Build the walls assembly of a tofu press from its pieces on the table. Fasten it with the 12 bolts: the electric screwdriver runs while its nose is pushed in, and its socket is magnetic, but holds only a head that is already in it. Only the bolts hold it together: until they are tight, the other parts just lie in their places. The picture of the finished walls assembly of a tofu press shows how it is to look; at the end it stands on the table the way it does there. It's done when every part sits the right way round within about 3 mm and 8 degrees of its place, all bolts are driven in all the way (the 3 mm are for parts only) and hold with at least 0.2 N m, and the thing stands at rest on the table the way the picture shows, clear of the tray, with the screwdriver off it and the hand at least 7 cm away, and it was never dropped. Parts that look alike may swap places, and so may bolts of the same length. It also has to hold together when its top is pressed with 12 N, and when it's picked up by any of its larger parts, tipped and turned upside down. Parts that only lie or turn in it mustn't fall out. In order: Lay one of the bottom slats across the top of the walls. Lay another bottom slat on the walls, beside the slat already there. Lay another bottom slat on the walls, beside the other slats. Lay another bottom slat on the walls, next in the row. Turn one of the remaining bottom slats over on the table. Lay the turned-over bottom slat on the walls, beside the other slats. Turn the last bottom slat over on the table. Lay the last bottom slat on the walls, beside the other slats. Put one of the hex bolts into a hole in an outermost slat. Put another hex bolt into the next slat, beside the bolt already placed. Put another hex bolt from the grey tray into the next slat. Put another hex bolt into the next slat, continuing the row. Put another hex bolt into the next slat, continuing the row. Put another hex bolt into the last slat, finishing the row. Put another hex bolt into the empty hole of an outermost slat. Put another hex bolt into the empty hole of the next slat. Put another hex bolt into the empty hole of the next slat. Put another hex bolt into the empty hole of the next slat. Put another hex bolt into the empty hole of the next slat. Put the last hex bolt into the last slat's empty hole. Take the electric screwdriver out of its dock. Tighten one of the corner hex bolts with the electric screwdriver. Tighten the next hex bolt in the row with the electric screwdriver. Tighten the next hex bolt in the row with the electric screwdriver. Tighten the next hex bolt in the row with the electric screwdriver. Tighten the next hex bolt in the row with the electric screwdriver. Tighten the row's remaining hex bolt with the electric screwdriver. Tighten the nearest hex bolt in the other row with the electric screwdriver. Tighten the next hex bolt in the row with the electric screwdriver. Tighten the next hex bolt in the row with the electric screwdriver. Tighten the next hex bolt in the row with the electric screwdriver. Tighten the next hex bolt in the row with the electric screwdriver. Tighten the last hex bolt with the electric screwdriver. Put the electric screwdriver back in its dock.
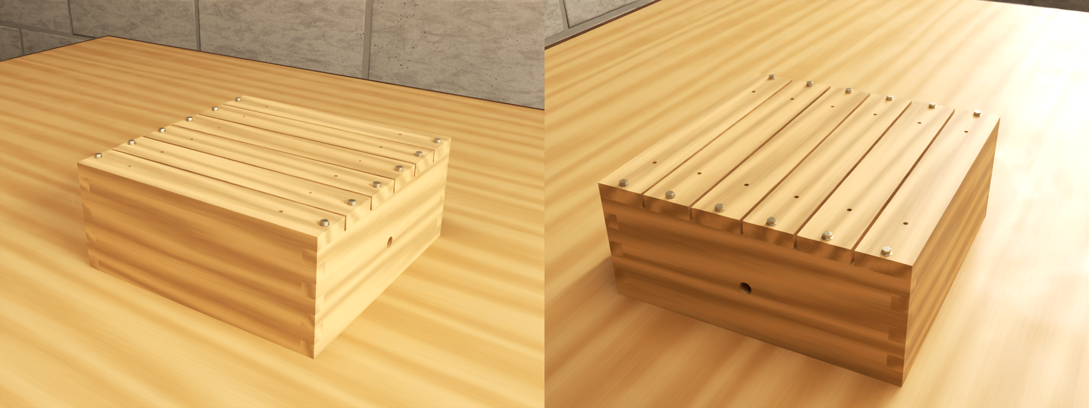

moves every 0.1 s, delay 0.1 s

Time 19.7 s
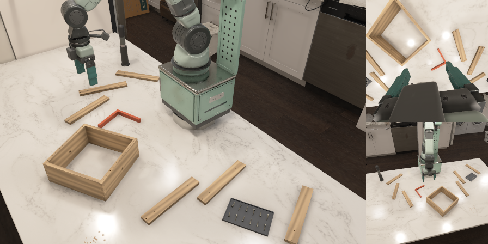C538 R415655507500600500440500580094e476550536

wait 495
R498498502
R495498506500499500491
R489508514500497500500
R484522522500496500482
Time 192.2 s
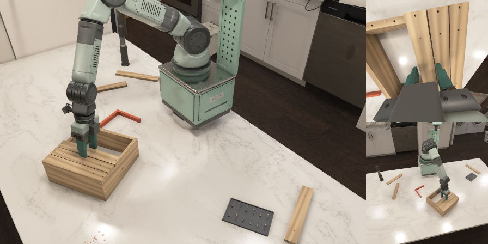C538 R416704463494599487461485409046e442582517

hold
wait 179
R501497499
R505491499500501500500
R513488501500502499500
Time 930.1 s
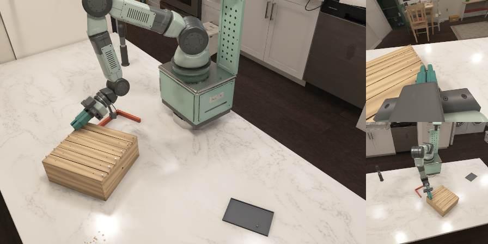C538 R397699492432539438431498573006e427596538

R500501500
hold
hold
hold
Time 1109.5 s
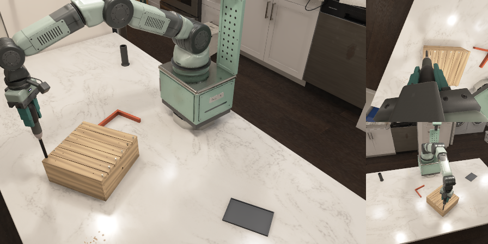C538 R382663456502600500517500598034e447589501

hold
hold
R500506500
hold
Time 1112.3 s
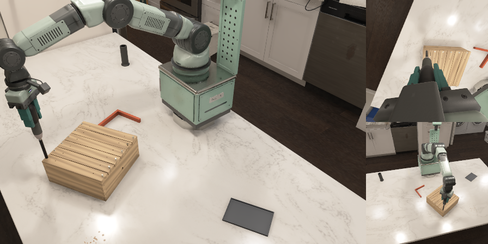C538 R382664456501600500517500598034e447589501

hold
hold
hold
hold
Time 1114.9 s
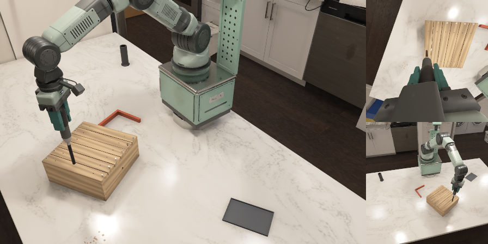C538 R413656442501600499518500598034e467574497

R541499486
R534501488
R527502491
R517504494
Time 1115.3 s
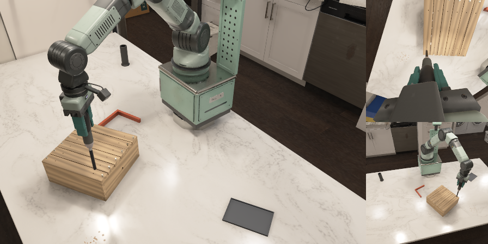C538 R430656435501600499518500598034e476569496

R507506497
R501506499
hold
hold
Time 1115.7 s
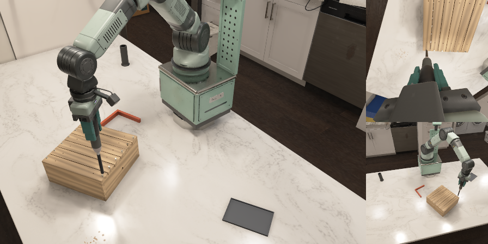C538 R435659434501600500518500598034e478569495

R500499500
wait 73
R500500500
R500502499
R499504499
R499504500
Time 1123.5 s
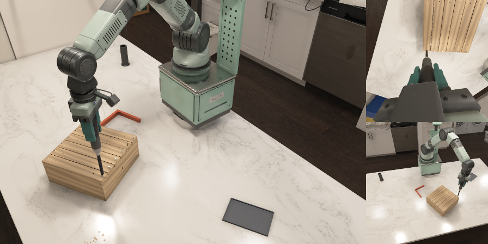C538 R434660434501600499518500598034e478569495

R500505500
R500506500
hold
hold
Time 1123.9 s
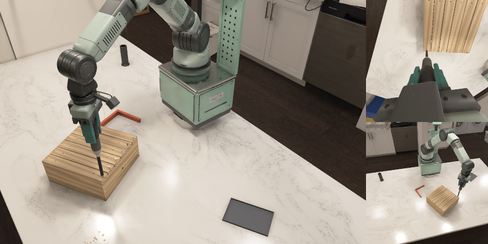C538 R434661433501600500517500598034e477570494

R500504500
R501505500
hold
R500505501
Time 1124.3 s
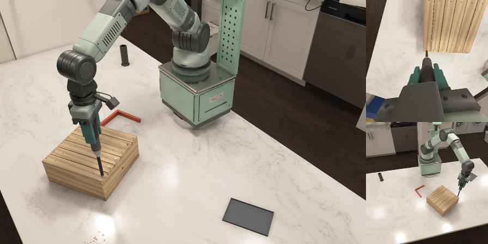C538 R434661433502600500518500598034e477570494

R500506500
R500506500
hold
R500506500
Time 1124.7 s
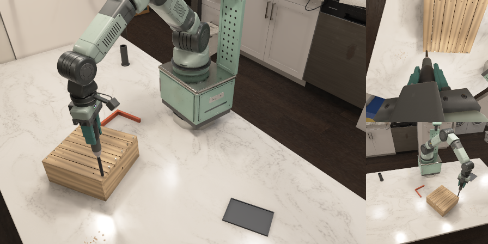C538 R434662433502600500517500598034e477570494

hold
hold
hold
hold
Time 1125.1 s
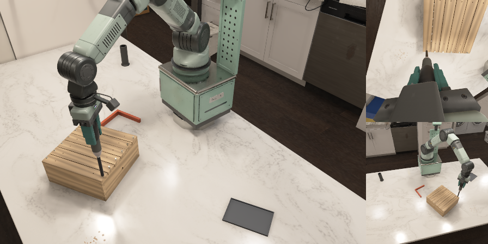C538 R434662433502600500517500598034e477571494

hold
hold
R500505500
hold
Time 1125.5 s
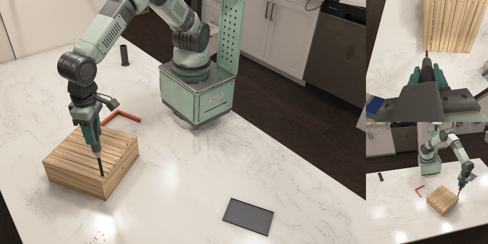C538 R434662433502600500517500598034e477571494

hold
R500505500
hold
hold
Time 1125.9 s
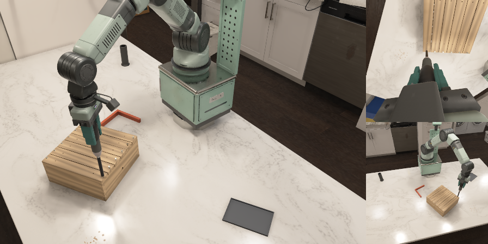C538 R434663433502600500517500598034e477571494

R500505500
hold
hold
R501505500
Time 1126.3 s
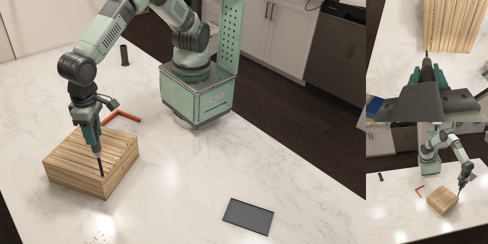C538 R434663433502600500517500598034e477571494

hold
R500505500
hold
hold
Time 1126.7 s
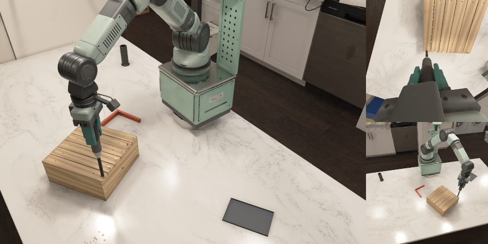C538 R434663433502600500517500598034e477571494

R500505500
hold
hold
R500505500
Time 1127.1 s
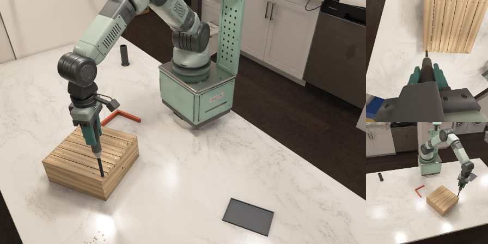C538 R434663433502600500517500598034e477571494

hold
hold
R500505500
hold
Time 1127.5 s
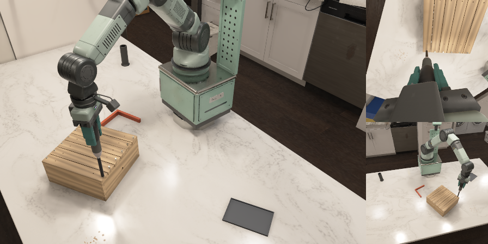C538 R434663433502600500517500598034e477571493

hold
R500505500
hold
hold
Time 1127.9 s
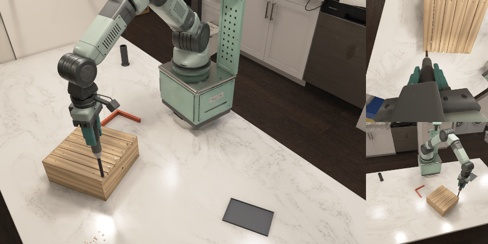C538 R434663433502600500517500598034e477571493

R500505500
hold
hold
R500505500
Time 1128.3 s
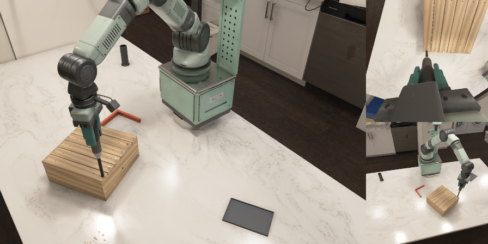C538 R434663433502600500517500598034e477571493

hold
hold
R500505500
hold
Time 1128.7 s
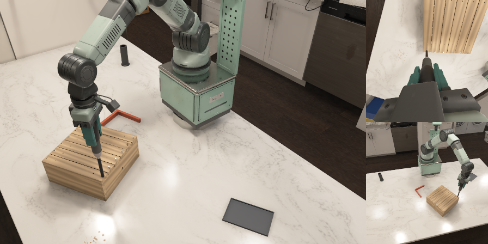C538 R434664433502600500517500598034e477571493

hold
hold
R500505500
hold
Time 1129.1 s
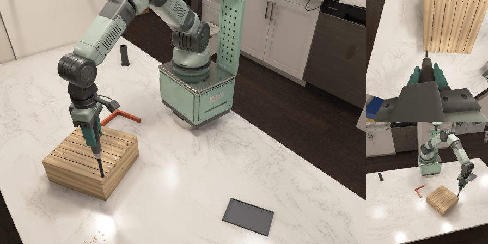C538 R434664433502600500517500598034e477571493

hold
hold
hold
hold
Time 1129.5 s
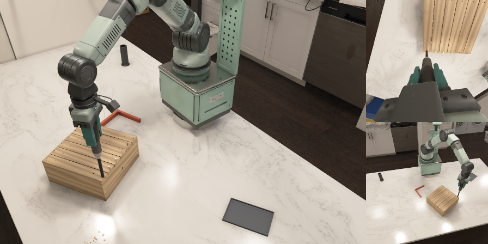C538 R434664433502600500517500598034e477571493

R500505500
hold
hold
hold
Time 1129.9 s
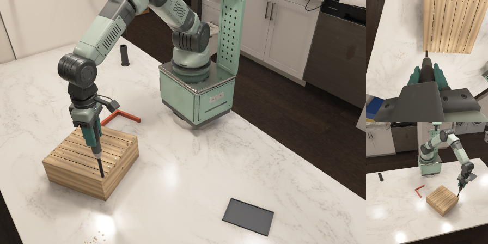C538 R434664433502600500517500598034e477571493

hold
hold
hold
hold
hold
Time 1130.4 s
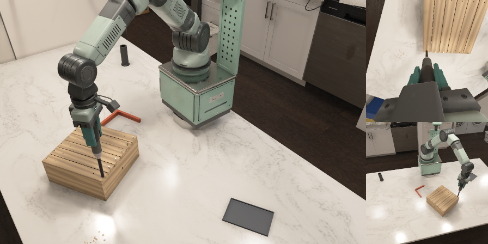C538 R434664433502600500517500598034e477571493

hold
hold
hold
R500499500
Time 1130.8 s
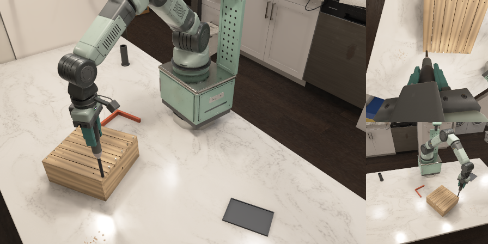C538 R434664433502600500517500598034e477571493

R499487501
R500481503
R502484507
R506492513
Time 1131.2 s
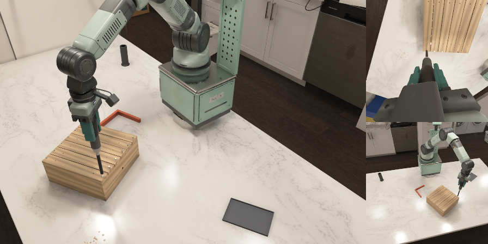C538 R435658435501600499518500598034e478568496

R509498519
R509500519
R506502514
R503503507
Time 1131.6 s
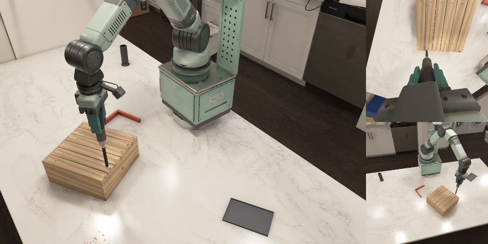C538 R438658441501600499517501598034e481564500

hold
hold
hold
hold
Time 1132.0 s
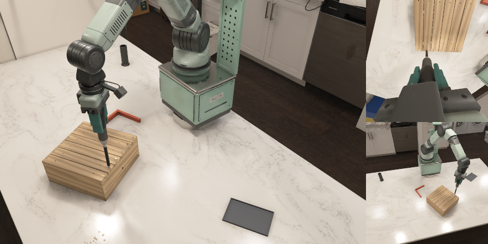C538 R438659443501600499517500598034e481563501

hold
hold
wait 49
R501502501
R501504501
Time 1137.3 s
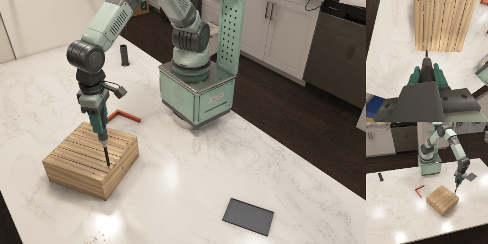C538 R438659443501600499518500598034e481563501

R500505500
R500505500
R500506500
hold
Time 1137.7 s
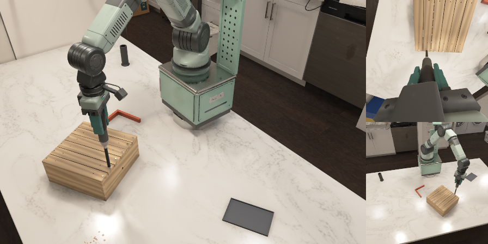C538 R438661443501600499518500598034e481563500

hold
R500503500
R500503500
R500504500
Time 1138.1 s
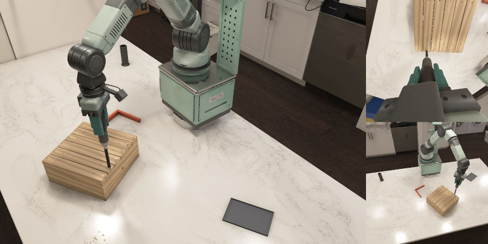C538 R438661443501600500518500598034e481564500

R500505500
R500505500
R500505500
R500505500
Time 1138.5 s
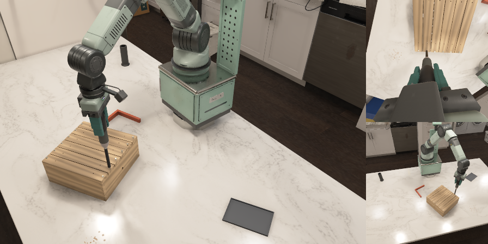C538 R438662443502600500518500598034e480564500

R501506500
hold
R500505501
hold
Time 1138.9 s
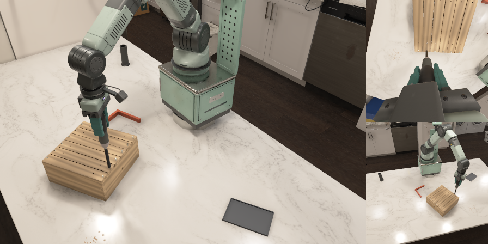C538 R438662443501600500517500598034e481564500

hold
hold
hold
hold
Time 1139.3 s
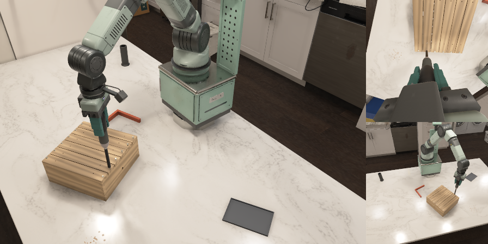C538 R438662443502600500518500598034e480564500

hold
hold
R501505500
hold
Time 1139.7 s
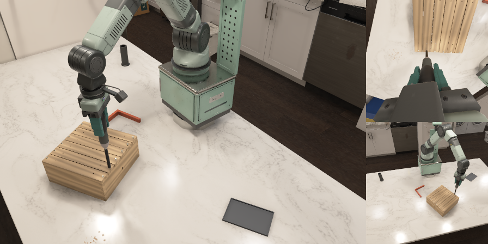C538 R438662443502600500518500598034e480564500

hold
hold
hold
hold
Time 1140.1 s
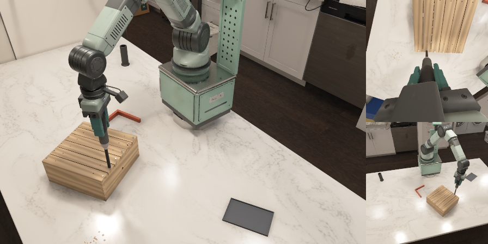C538 R438663443501600500517500598034e481564500

R500505500
hold
hold
hold
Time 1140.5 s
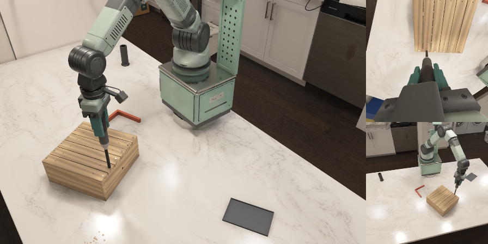C538 R438663443501600500517500598034e480564500

hold
hold
R500505501
hold
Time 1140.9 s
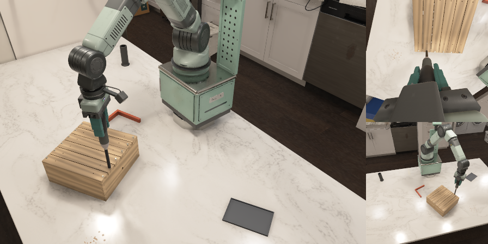C538 R438663443501600500517500598034e480564500

hold
hold
hold
hold
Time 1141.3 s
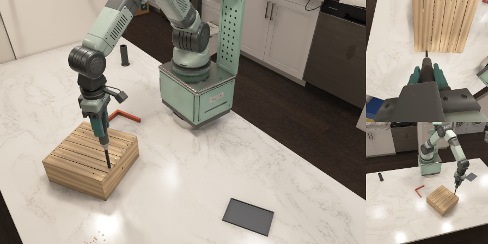C538 R438663443501600499518500598034e480564500

R500505500
hold
hold
hold
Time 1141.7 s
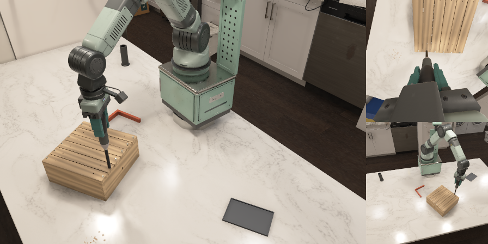C538 R438663443502600500518500598034e480564500

hold
R501505500
hold
hold
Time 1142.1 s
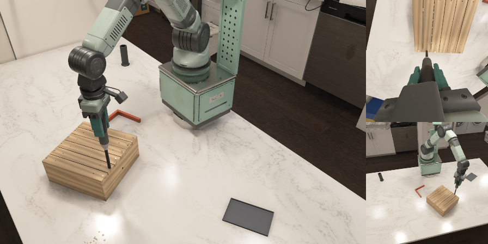C538 R438663443501600500518500598034e480564500

hold
R500505501
hold
hold
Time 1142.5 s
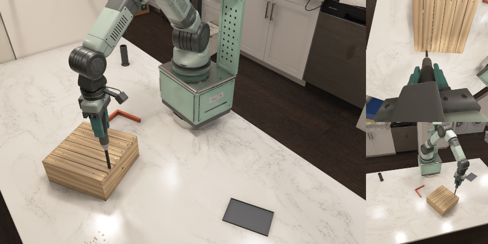C538 R438663443501600500517500598034e480564499

hold
hold
R500505500
hold
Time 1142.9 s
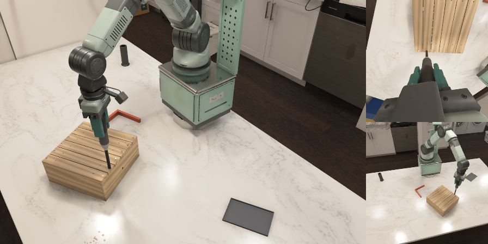C538 R438664443501600499518500598034e480564499

hold
hold
hold
R500505500
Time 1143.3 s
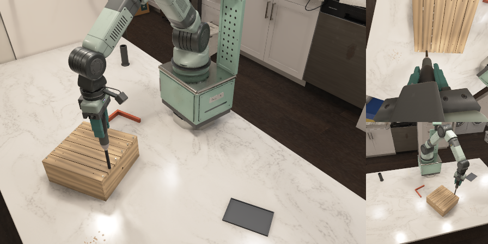C538 R438664443502600500517500598034e480564499

hold
hold
hold
hold
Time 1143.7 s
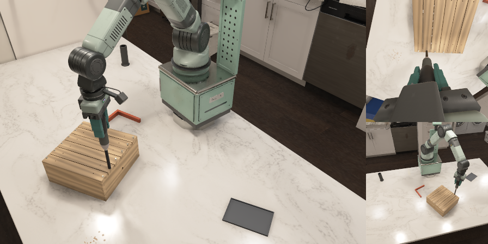C538 R438664443502600500517500598034e480565499

hold
hold
hold
hold
hold
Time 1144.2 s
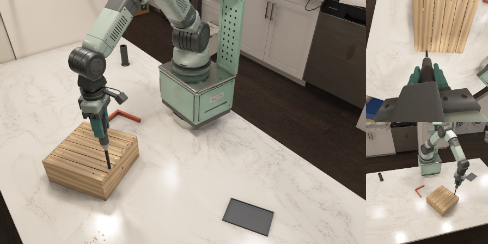C538 R438664443502600500518500598034e480565499

hold
hold
hold
hold
